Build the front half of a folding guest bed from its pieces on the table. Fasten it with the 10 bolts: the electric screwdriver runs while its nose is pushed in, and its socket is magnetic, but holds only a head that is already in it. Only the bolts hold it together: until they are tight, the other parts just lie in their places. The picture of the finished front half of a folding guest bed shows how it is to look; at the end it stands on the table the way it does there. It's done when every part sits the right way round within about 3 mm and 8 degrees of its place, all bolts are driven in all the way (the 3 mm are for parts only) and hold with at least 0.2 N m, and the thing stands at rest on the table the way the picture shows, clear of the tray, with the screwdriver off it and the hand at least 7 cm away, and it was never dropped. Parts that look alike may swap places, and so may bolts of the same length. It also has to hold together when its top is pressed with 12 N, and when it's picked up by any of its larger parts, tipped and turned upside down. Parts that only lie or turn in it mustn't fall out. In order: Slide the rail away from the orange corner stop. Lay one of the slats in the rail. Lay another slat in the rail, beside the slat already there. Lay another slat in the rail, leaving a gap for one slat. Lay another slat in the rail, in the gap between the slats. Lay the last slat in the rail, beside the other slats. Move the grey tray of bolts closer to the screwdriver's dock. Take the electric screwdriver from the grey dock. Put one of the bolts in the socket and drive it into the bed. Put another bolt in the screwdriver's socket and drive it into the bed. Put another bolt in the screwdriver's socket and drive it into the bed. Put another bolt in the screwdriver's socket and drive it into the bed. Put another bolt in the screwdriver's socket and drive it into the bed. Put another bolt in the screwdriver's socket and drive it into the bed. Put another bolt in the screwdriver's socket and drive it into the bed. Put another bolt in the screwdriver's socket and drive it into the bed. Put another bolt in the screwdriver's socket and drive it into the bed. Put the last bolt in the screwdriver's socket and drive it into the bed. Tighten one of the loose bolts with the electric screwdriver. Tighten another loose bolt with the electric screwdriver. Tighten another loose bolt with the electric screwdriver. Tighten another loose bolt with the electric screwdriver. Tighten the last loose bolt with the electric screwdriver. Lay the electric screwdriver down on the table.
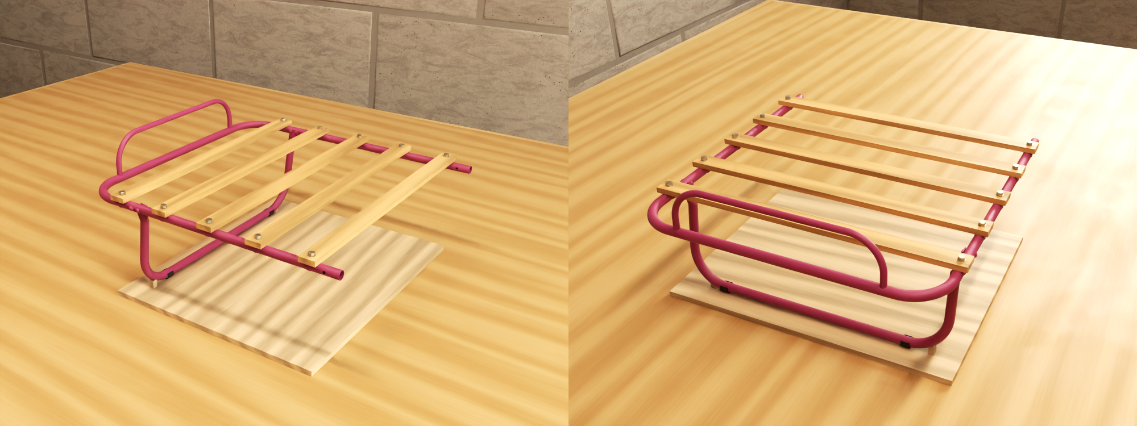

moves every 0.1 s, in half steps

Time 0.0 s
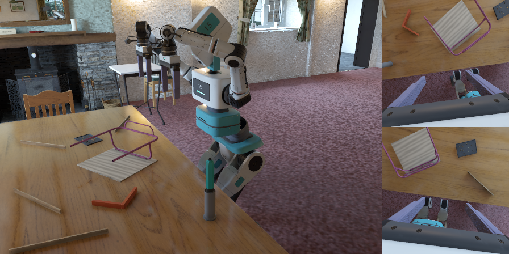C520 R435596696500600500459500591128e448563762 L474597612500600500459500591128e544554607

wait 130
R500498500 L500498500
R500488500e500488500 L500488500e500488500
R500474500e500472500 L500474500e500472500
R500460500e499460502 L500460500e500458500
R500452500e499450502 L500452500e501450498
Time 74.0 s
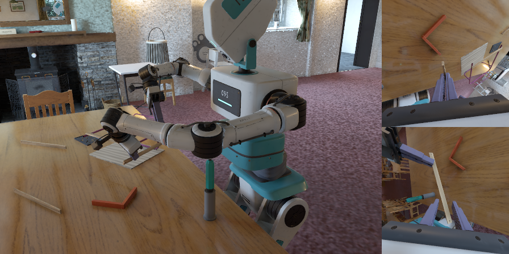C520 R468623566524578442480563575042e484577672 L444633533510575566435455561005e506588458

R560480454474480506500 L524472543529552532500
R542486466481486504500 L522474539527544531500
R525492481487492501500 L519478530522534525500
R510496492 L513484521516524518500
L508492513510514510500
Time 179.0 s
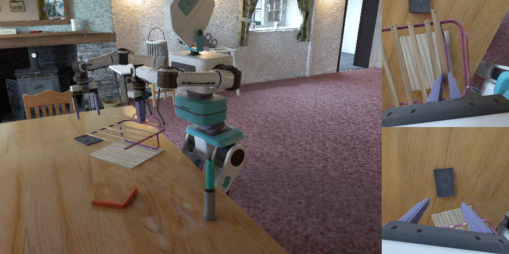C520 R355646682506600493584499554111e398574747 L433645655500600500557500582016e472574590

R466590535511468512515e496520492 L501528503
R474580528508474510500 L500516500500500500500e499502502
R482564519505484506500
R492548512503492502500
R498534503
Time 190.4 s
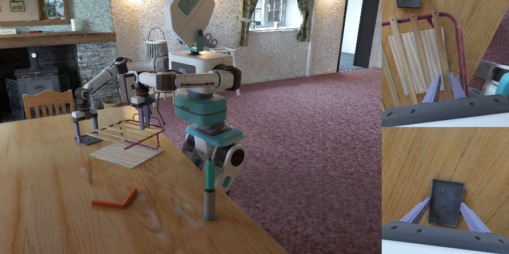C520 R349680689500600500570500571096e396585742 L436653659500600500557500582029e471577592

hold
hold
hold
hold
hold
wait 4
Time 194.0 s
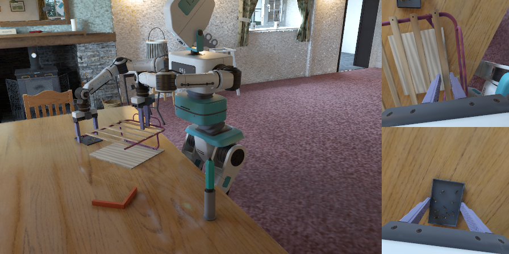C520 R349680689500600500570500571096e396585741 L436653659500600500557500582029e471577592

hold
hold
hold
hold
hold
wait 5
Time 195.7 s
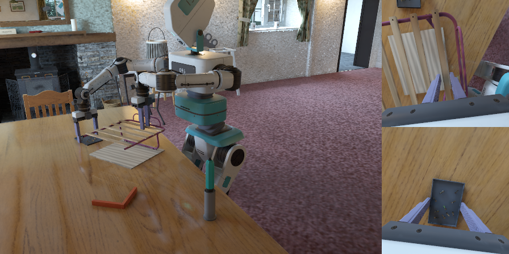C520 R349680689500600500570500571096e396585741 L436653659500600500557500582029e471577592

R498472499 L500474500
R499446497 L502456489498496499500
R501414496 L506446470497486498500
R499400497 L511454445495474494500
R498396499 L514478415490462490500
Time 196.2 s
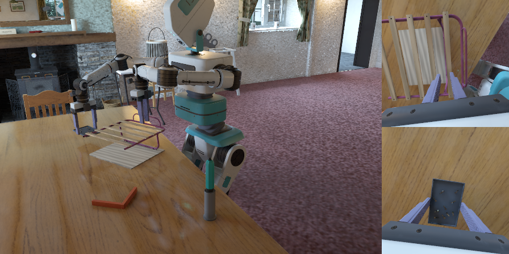C520 R349665688500600500570500571096e397579745 L437643652502600498548501588029e473571589

R504398498500502500500 L518498399485454490500
R513398492500504500500e505462506 L520500393482452490500
R529408479500508500500 L520498393481452492500
R548428465500514500500 L520500393481452492500
R565454450500520500500 L520500393480452494500
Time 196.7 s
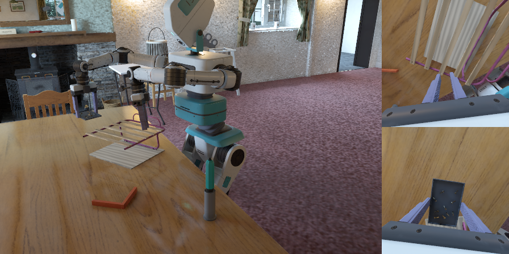C520 R355641684500600500575500566096e398571746 L442642623514598486505513599029e482569576

R574478441500524500500 L522498392478450497500
R576490438500524500500e494486477 L527496395475450498500e532482471
R574494437498524499500 L532496399473450496500
R573494438498524499500 L536494401472450498500
R576494438498524499500e494484459 L540496399470448501500e532466481
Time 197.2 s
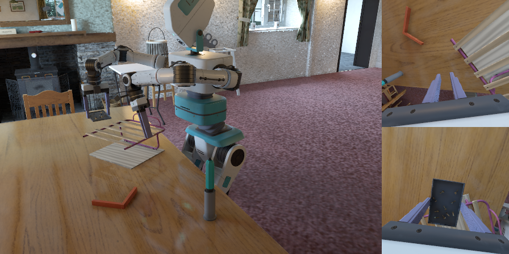C520 R375639667499600500589500546096e397568740 L449641594527593474460535584029e491565567

R579492437498524499500 L542494398467448502500
R578492439500524500500 L544492399466450504500e530476484
R575494440500524500500 L543496401465450505500
R575492440498526499500 L542496403464452507500
R576492441498526499500 L542496405461454507504
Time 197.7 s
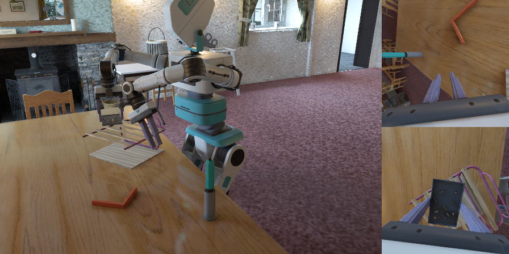C520 R397638650500600500597500524096e395564725 L461640566539584462426553541029e500559562

R578492439500524500500e506480431 L546496408460454509500
R578494439500524500500 L550498408459454511505
R576494441498524499500 L553498411458456512500
R576494441498524499500 L554498416456458511510e523498487
R575496440500524500500 L557500420455460513500
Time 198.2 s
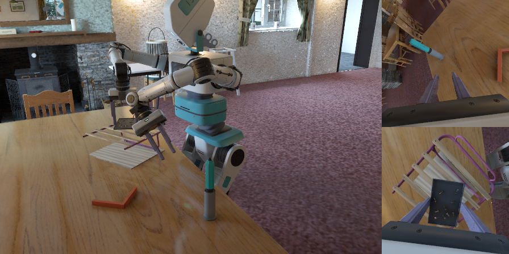C520 R418638634500600500600500500096e398560705 L475640541551571451415549483040e507560558

R576498438500524500500 L561504421453462516508
R579496440498524499500e533488423 L566504424453464516500
R579494440498524499500 L565502428453464516508
R576496441498524499500 L563500429452466518500
R575496440498526499500 L558504433456472519504
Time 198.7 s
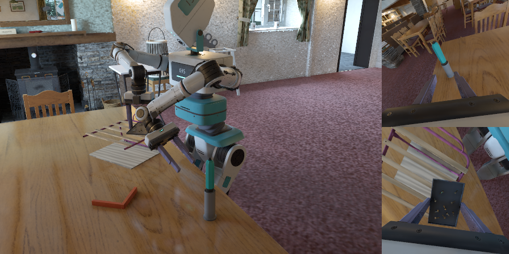C520 R439639617501600501597500476096e407558683 L492641519560555442424517438056e515562553

R573494438499526502500 L551510443467480514500
R574498437499524502500 L542514456478488507500
R574508437498522499500 L530516470491496503500e522518489
R564528444498520499500 L520512482
R546554461497514501500
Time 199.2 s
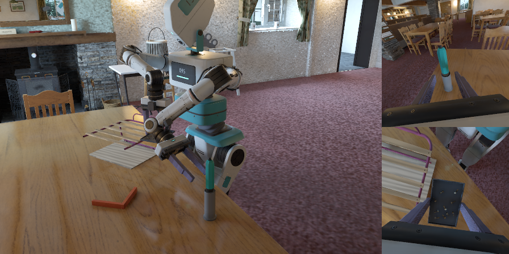C520 R459643600500600501589500454096e423560663 L503644508563549439430500428060e521566550

R526578479499508502500
R509588494500504500500 L499500502
R500586500 L500500500
R497574501498500499500
R497562501
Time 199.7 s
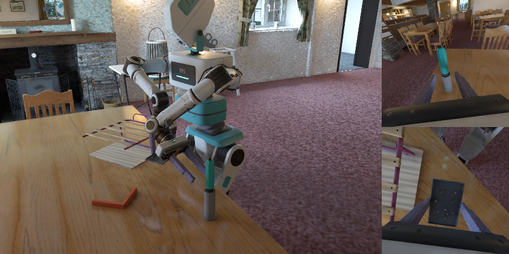C520 R463666597500600500587500450096e427573657 L503644508562549439430500429060e521566550

R500550500
R500540500
R502532501
R501526503
R500516500
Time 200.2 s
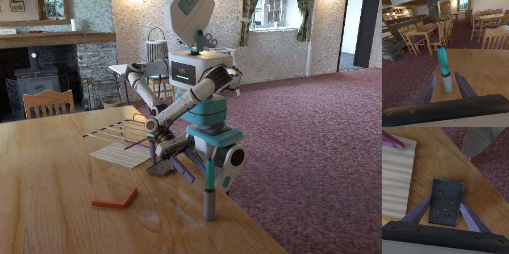C520 R463679597501600500587500450096e428580656 L503644508562549439430500429060e521566550

R498506499
hold
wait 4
R502496501
R502498501
hold
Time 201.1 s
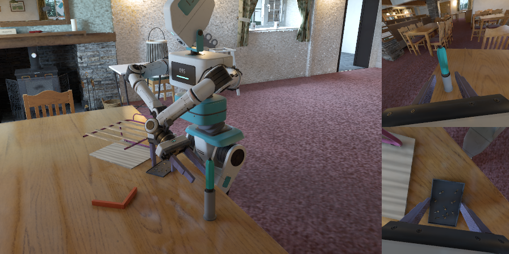C520 R463680597500600500587500450096e428581655 L503644508562549439430500429060e521566550

hold
hold
hold
hold
hold
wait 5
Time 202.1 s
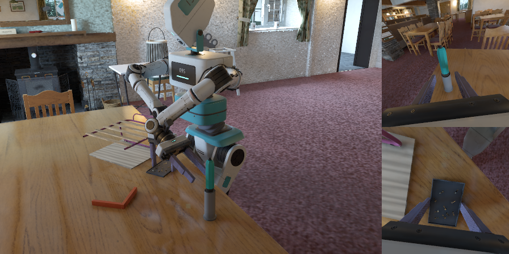C520 R463680597500600500587500450096e428581655 L503644508562549439430500429060e521566550

hold
hold
hold
hold
hold
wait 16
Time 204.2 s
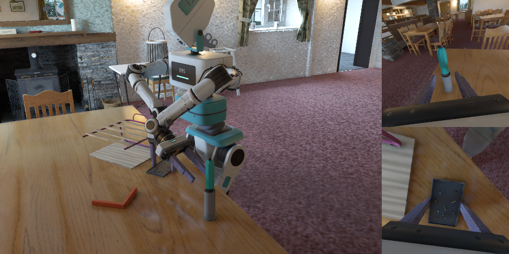C520 R463680597500600500587500450096e428581655 L503644508562549439430500429060e521566550

hold
R500502500501500498518 L504502498498500499503
L515508486e516512494
L524516475500500500489e532522488
L529520471e538526487
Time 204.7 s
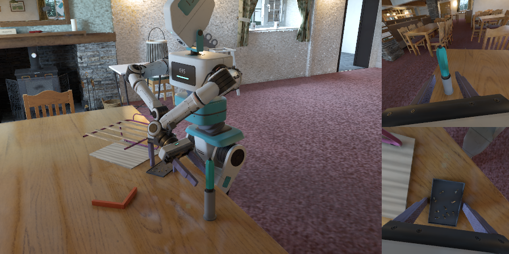C520 R463680597500600500587500450114e428581655 L507646504562549439430500429063e525569549

L531520473499500502479
L524516475e524518492
L517512482
L508506491
L501502498
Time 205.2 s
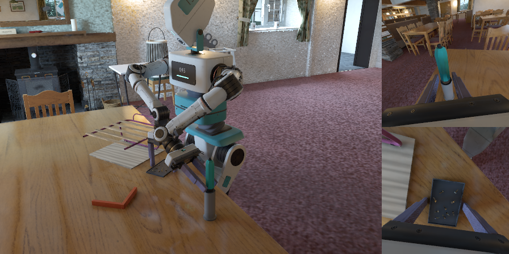C520 R463680597500600500587500450114e428581655 L511650499562549439430499429042e530573547

hold
L500500500500500500460
L500500500500500500460
L500500500500500500460
L500500500500500500466
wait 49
R500492500 L500488500
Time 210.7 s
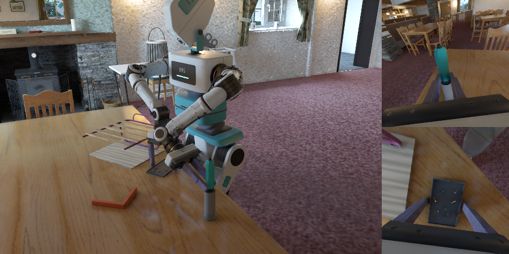C520 R463680597500600500587500450114e428581655 L511650499562548439430499429028e530573547

R502476501500500500503 L500468500
R501450503500494500503 L499442502
R499430504500484500492 L501424503
R495426511500466500500 L502414501
R495432518500448500486 L503410499
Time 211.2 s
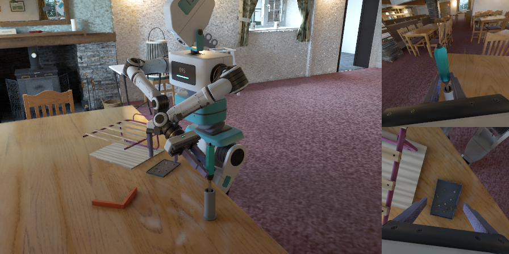C520 R463666598500600500593500463117e425573658 L512634500562549439430499429028e536566547

R496436524500440500500 L500408500
R496438527500438500491 L498408499
R495438528501436498500 L497404501
R495438528503436499494 L498398503e509450518
R495440528502436501500 L496396509499496504500e504434527
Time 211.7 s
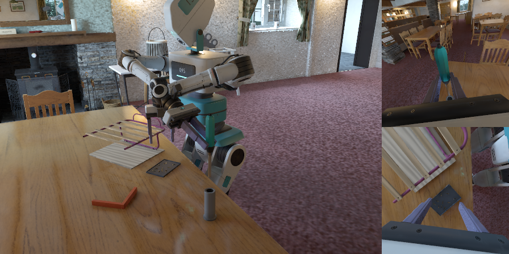C520 R461649605500600500597500522087e419564665 L511608500562549439430499429028e542555550

R494440527500436500494 L489396519500490514500e502428533
R492440526500436500500 L483420536499482526500e496438531
R495442525503436499494 L475458551500472536500e495456525
R496442527503436499500 L472486559502466540500e493472517
R495442525500436500494 L471502560505464539500e497482512
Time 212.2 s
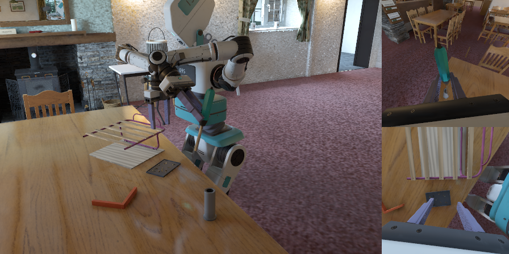C520 R460632612500600500566500575075e415558672 L506591511557566452449483416028e541541558

R495442525500438500500 L470506562505462539500
R496442524502438501494 L470504562506460538500e501492506
R495442525502436501500 L473506561508458534500
R495442528502436501495 L473506561510456531500
R494444527500440500500 L472506563513454528500e502498501
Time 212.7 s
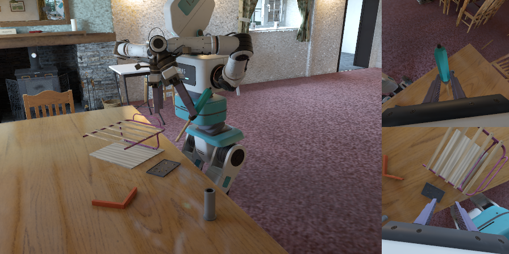C520 R459615619499600500511501599058e412554678 L498593528544587477492479403028e542539559

R496450524501446498500 L470502562512452525500
R497462519503458499500 L469500564513452523500
R498474511502472501500 L468500565515450520500
R499486504500484500500 L468500565518450517500
R498494503500494500503 L468500565519450515500
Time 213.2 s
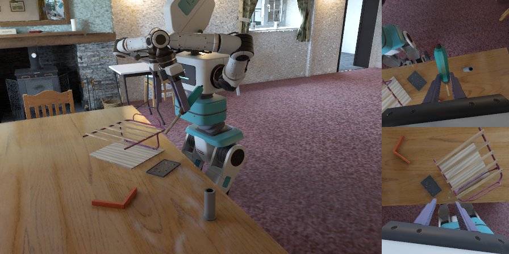C520 R458606623500600500476500597058e411552681 L490593546528596508541495409028e543539558

L469500564521450512500e510502500
L469498564523450509500
L469496564524450504500
R501502498500500500495 L470496562525452502500
L470498562529452500500e516526484
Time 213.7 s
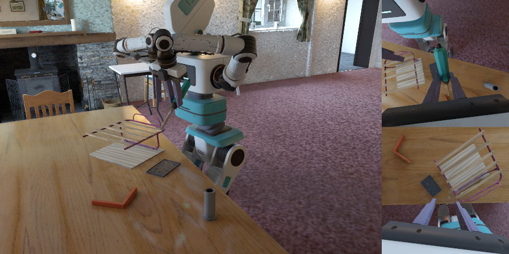C520 R458606623500600500475500597061e411552681 L481593564511592537578515440028e546541558

R500500500 L470498562531452497500
R500500500500500500505 L470498562531454494500e514532483
L469496564532456492500
L468494561536458490500
L468494561538460487500e513538485
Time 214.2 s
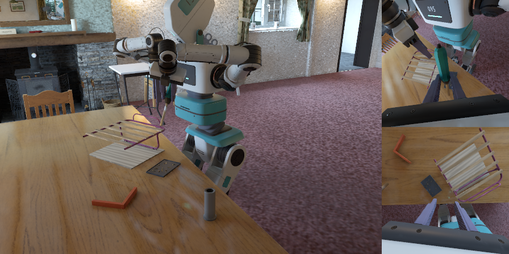C520 R458606623500600500475500597056e411552681 L473592581494577564597521485028e550548554

L470498562539462485500
L471500560540464484500
L473522554538468483500
L477554548533474484500e510550485
L485582533525482488500
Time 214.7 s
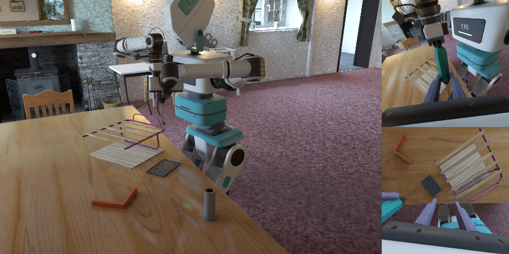C520 R458606624500600500475500597056e411552681 L465597597481553583598504521028e553559550

L493598517513490495500
L500606507
L502608501e491544489
L499606509
L494600523
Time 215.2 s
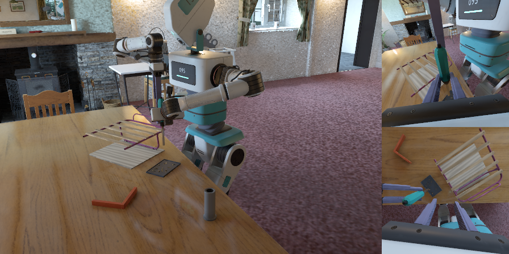C520 R458606623500600500475500597056e411552681 L464626600478548585597500525028e550571547

L487580547
L482556570
L481532581
L480510583
L483500568
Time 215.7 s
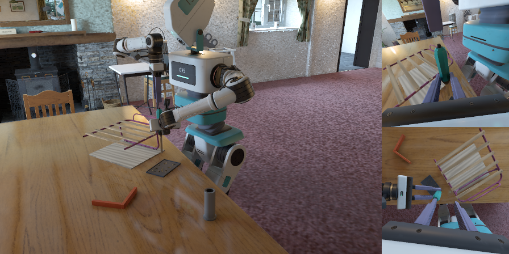C520 R458606623500600500475500597056e411552681 L459640619478549585597500525028e540576546

L486498549
L494498527
L498496511
hold
hold
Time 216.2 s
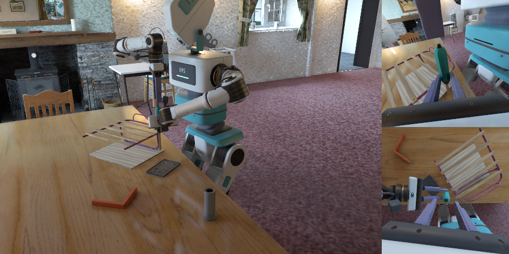C520 R458606623500600500475500597056e411552681 L457640626478549585597500525028e537576546

hold
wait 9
R499512502
R498528503
R498548503
R498564503
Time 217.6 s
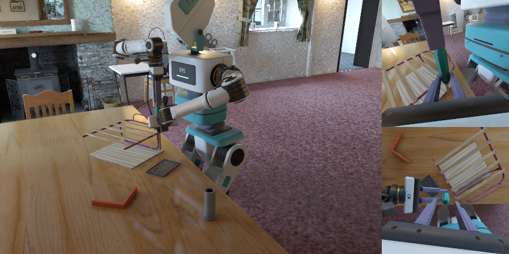C520 R457612624500600500475500597056e409555681 L457640626478549585597500525028e537575546

R498572503
R497574501500500500492
R498564499
R500552500500498500486
R502538501
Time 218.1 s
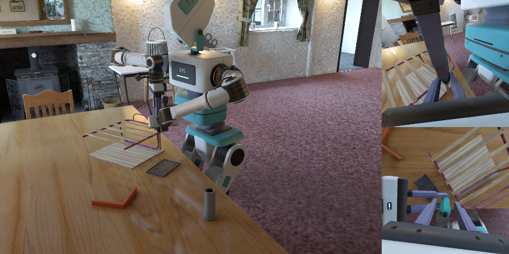C520 R457630624500600500475500597048e406564680 L457640626478549585597500525028e537575546

R501526498500500500500
R501514498
hold
hold
R500498500500500500460
R500500500500500500460
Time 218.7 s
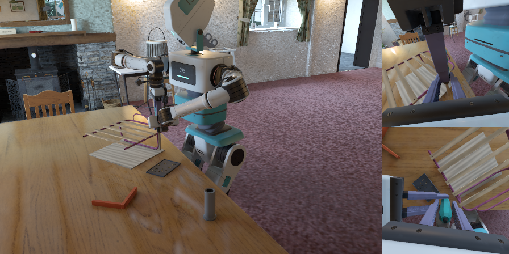C520 R457634624500600500475500597042e406566680 L457640626478549585597500525028e537575546

R500500500500500500460
R500500500500500500466
L500500500
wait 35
L500500500500500500520
hold
hold
hold
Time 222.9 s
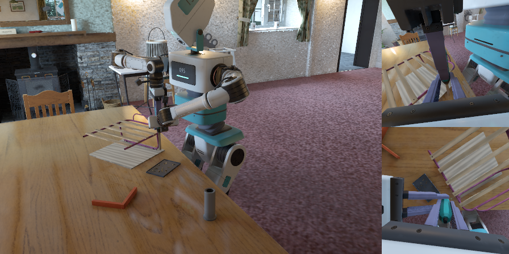C520 R457634624500600500475500597028e406567680 L457640626478548585597500525036e537576546

hold
hold
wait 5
L504494491
L507486476500500500503
L510482456496500499500
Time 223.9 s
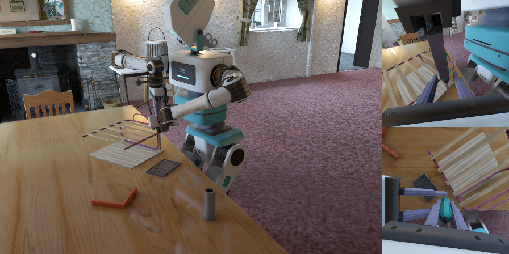C520 R457634624500600500474500597028e406567680 L458638623478549585597500525048e539575546

L515484442488502497491e525470502
R499486502 L512506447475502495500
R499470502 L505534465462502491481e491468506
R499446502e505470506 L502550475455502489500e477478506
R500426500 L502552475453502490494
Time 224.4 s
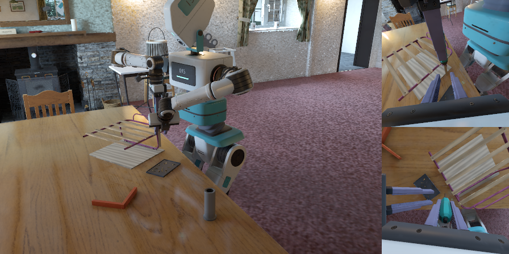C520 R457628624500600500475500597028e407563680 L460643611483571569597501524032e540568547

R499412502 L501550474453504490500e460468509
R498406503 L501550474452504489493e453478509
R494402508 L501548474452502489500e447482510
R493404517e511446522 L502548472453502490493e439480515
R484424538 L502548472453502490500
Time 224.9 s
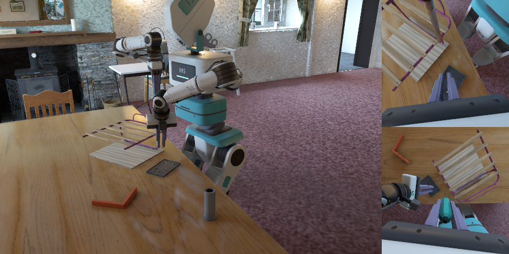C520 R456602626500600500474500597028e410550684 L461657604492595532598501520012e526561550

R472452563e485460572 L500546471455502489500e423482528
R468488572e477472584 L500544476462502491500
R472514566 L500546483470502494500e438506523
R481526545 L501542488481502497500e458520512
R489526524 L501534496492500497503e484534499
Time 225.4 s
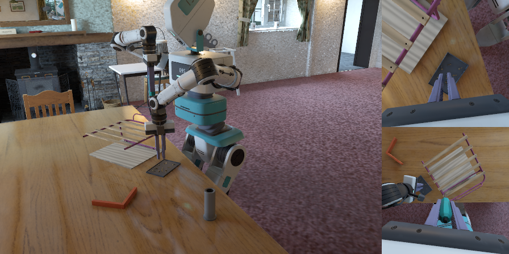C520 R449600643500600499474501597028e404547702 L461669598500600500598500518012e509561556

R494516508 L501520498
R498504503
hold
L502500501502500501503
L502500501502500501503
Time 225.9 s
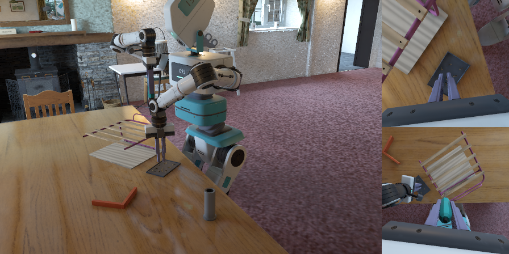C520 R448602644500600500474500597028e403548703 L461672598500600500598500519015e509564556

L500500500500500500494
L500500500
hold
hold
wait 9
L502510497
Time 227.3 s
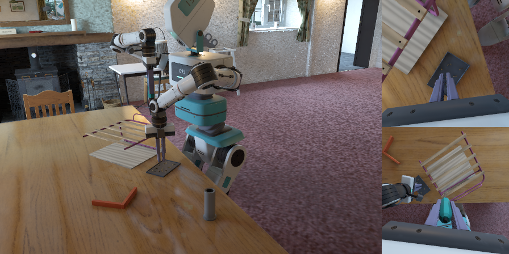C520 R448602644500600500474500597028e403548703 L461672598500600500598500519009e509564556

L503524492500498500500e504526491
L504530491500496500500
L502528494500496500500e504532491
L499522497
L500518500
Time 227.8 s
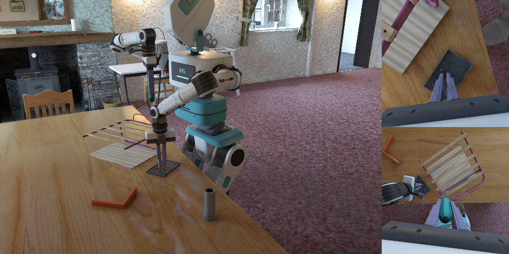C520 R448602644500600500474500597028e403548703 L461679596500600500598500521009e509571554

L500512500
L500504500
hold
L500502500500500500491
hold
hold
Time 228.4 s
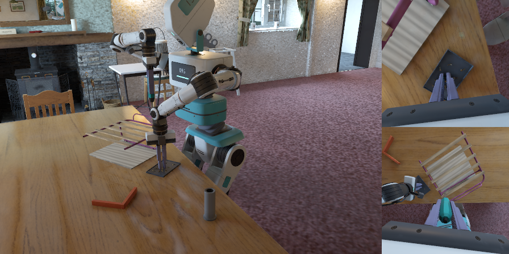C520 R448602644500600500475500597028e403548703 L462680596500600500598500521009e509572554

hold
hold
hold
hold
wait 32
R501486498500502500500 L500490500
